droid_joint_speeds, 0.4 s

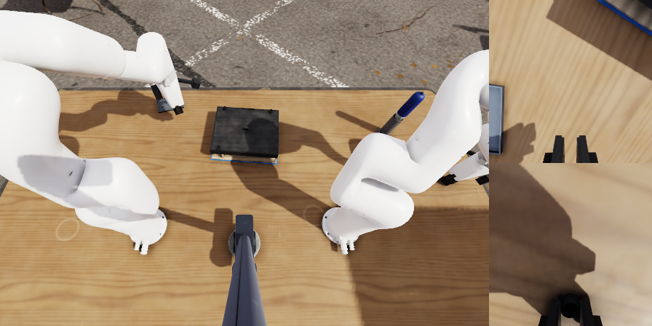R joints -27 25 -41 129 29 35 -107, 224 -761 27, 0 0 -100, 28 -96 0, 16. L joints -5 3 15 134 -1 43 -55, 486 259 114, 0 0 -100, -91 -42 1, 10. Head 0 63. Camera -97 0 788, 45 0 -89, 0 -100 0

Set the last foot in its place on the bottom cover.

[0.00, 0.00, 0.00, 0.00, 0.00, 0.00, 0.00, 1.00, -0.14, 0.45, -0.18, -0.51, -0.08, 0.07, 0.12, 0.89, 0.00, 0.00]
